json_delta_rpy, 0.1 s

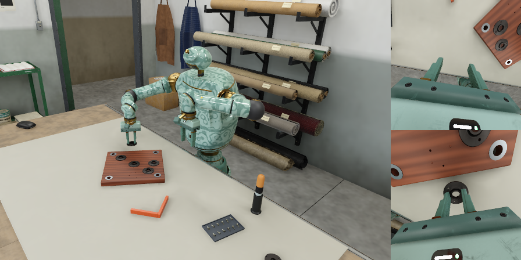R 493 -162 69, 0 0 -100, 87 -49 0, 27. L 438 282 233, 0 0 -100, 0 -100 0, 60. Base. Camera 1249 1229 863, -61 -67 -42, -75 66 4

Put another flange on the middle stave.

{"right": {"position": {"x": 7.6, "y": 18.9, "z": -0.9}, "rotation": {"roll": 0.0, "pitch": -0.1, "yaw": 4.4}, "grip": 0.01}}
